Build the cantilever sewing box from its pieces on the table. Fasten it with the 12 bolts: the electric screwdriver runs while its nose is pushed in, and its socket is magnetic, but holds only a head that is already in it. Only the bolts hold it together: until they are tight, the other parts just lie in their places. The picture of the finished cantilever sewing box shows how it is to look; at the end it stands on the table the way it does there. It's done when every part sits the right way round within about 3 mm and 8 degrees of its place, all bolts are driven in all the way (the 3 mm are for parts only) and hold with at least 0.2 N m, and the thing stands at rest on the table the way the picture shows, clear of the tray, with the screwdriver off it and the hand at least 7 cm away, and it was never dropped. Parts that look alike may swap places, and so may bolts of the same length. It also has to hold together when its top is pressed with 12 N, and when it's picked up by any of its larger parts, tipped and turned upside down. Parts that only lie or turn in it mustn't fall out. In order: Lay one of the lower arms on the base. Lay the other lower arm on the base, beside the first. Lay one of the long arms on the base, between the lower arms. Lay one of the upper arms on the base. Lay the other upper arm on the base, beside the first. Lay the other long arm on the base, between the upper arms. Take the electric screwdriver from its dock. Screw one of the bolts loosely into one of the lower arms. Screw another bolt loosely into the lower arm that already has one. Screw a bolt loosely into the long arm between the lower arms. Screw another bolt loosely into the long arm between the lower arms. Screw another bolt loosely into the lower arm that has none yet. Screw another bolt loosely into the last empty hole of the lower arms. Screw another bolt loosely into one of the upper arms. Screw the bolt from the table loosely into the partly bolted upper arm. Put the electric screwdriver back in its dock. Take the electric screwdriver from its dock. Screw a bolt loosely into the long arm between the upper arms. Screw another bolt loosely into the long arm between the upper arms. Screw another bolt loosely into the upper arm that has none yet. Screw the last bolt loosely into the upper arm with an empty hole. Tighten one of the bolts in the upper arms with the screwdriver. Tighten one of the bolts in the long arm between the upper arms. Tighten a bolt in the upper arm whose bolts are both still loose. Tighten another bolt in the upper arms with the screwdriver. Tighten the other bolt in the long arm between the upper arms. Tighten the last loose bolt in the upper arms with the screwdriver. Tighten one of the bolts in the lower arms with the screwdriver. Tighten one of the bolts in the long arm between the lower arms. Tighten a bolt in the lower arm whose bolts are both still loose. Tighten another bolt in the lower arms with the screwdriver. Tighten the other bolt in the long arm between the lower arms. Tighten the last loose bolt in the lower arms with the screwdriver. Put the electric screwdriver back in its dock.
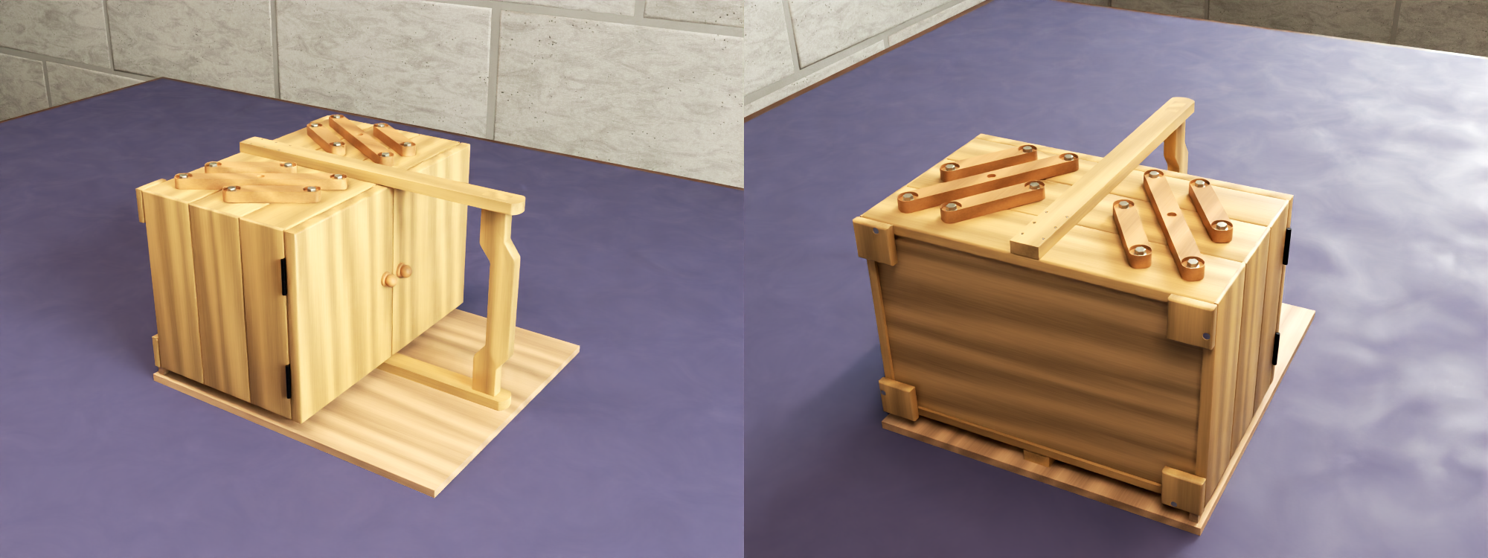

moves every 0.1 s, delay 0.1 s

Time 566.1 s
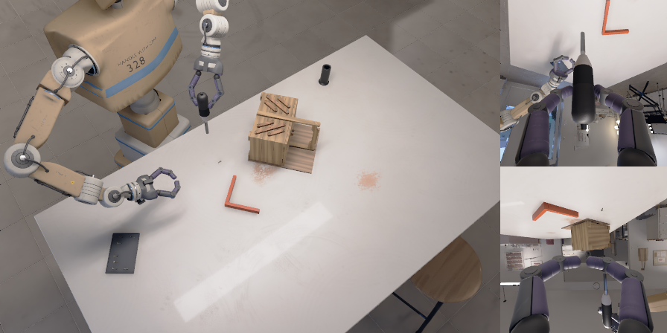C557 R436806428578540548453486587007t500488630i500511631e335742411 L463747466483577438597500474028t500522645i500477646e485694565

R474512460491505521500
R475511461490506521500
R476511461490506521500
R476512461489506521500
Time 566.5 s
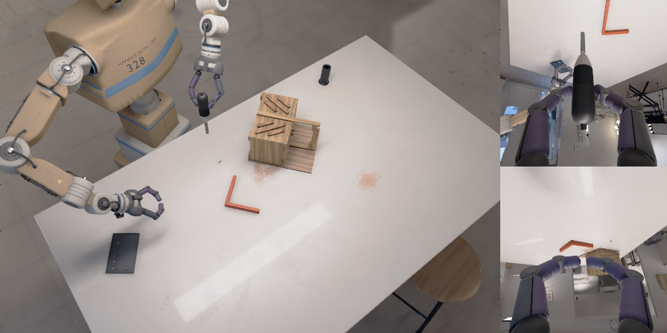C557 R422813407562572533468485594007t500488630i500511631e334736410 L463747466483577438597500474028t500522645i500477646e485694565

R475513460489507521500
R475513460489508520500
R476514461488507520500e524499494
R476515460487508520500
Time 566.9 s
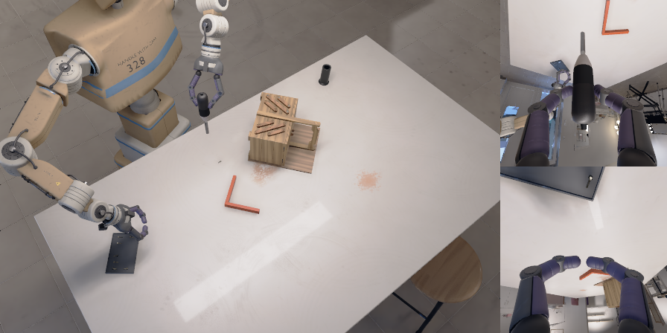C557 R410820389540590515482492598007t500488630i500511631e340735408 L463747466483577438597500474028t500522645i500477646e485694565

R476515458487508520500
R475517460487508519500
R476518463487508518500 Lt500471486
R482521474489506514500
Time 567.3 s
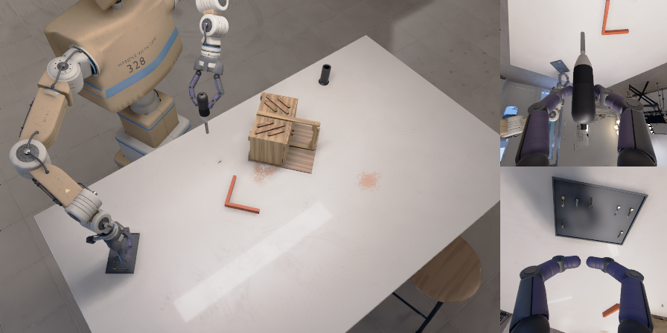C557 R397828370513599495495506600007t500488630i500511631e351737407 L463747466483577438597500475028t500522645i500477646e485694565

R491524485492503509500
R497522493
R500515499498501502500
R500507502
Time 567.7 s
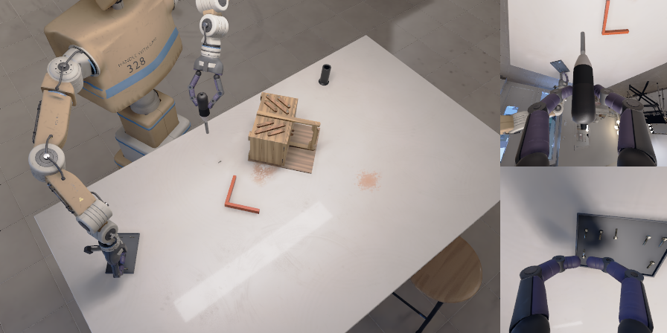C557 R393837363502599487498513599007t500488630i500511631e357741407 L463747466483577438597500474028t500522645i500477646e485694565

R501502502499500500500
hold
hold
hold
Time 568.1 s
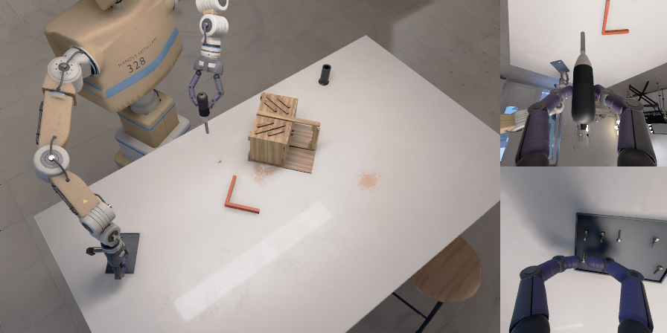C557 R393839363501599486499514599007t500488630i500511631e359743408 L463747466483577438597500474028t500522645i500477646e485694565

R499497502
hold
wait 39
R500500501
R501502501500499500500
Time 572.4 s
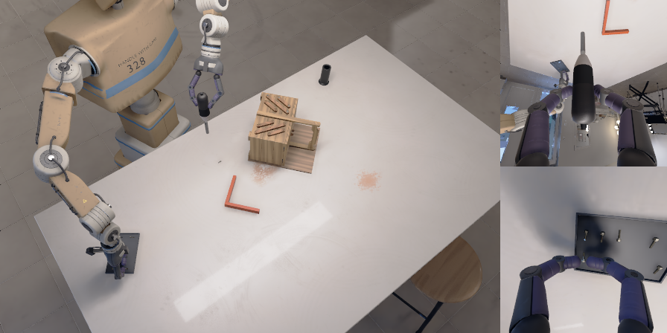C557 R393839363501599486499514599007t500488630i500511631e359743408 L463747467483577438597500474028t500522645i500477646e485694565

R501502501
R500502501
R499502502
R500502502
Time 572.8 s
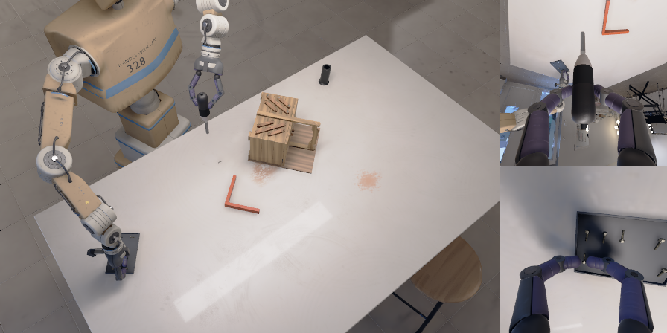C557 R394841363501599486498514599007t500488630i500511631e360744408 L463747466483577438597500474028t500522645i500477646e485694565

R500502502
R499502502
R499498502
hold
hold
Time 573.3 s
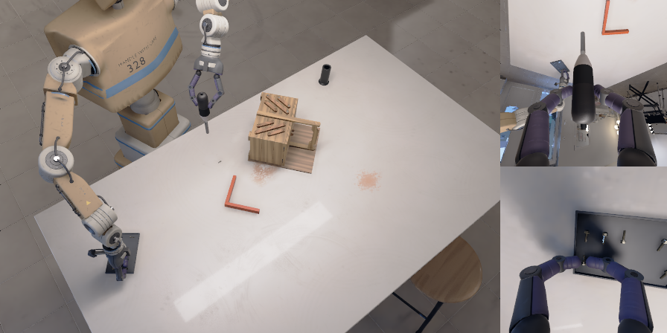C557 R394842363501599486498514599007t500488629i500511631e361745408 L463747467483577438597500474028t500522645i500477646e485694565

hold
Rt500499501
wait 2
Rt500499501
R499500501
R499501502t500504501i500495500
Rt500504501
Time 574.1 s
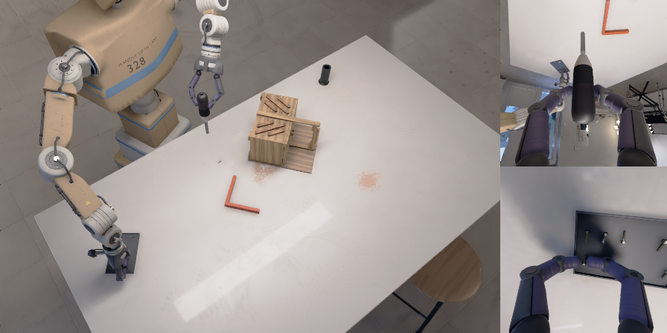C557 R394842363501599486498514599006t500488629i500511631e361745408 L463747467483577438597500474028t500522645i500477646e485694565

Ri500495500
Rt500503500i500496500
Rt500499500i500499500
R500497502t500501499i500496498
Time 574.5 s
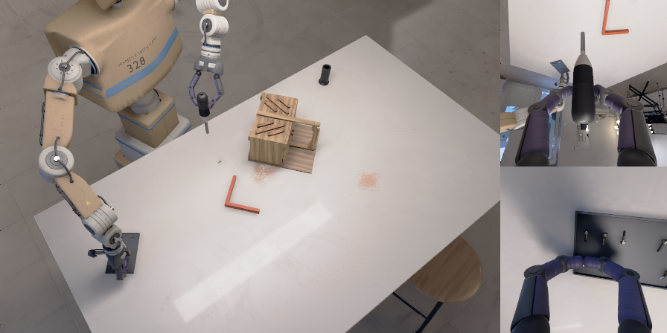C557 R394842363501599486498514599000t500492630i500507630e361745408 L463747467483577438597500474028t500522645i500477646e485694565

R500496504502500500500t500504497i500492495
R501496509506500500500t500506496i500490494
R501496514509500501500
R501497516511500501500
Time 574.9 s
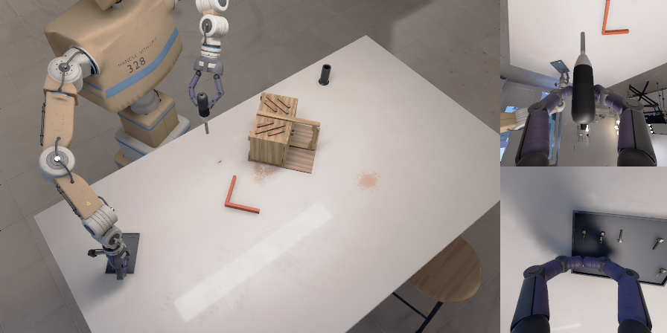C557 R394842364501600491498509600000t500492629i500506630e362745408 L463747466483577438597500474028t500522645i500477646e485694565

R501498515510500501500
R501500510506500500500
R500501505
R498502503
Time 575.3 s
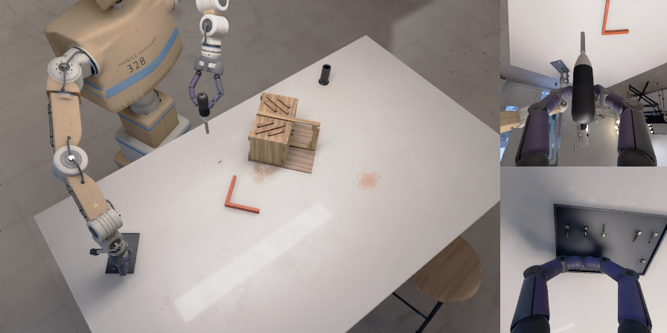C557 R395843369500600504498496600000t500492629i500506630e371747410 L463747466483577438597500474028t500522645i500477646e485694565

R499503503t500504498i500493496
Rt500501500i500498500
Rt500498501i500501501
Rt500497501i500502501
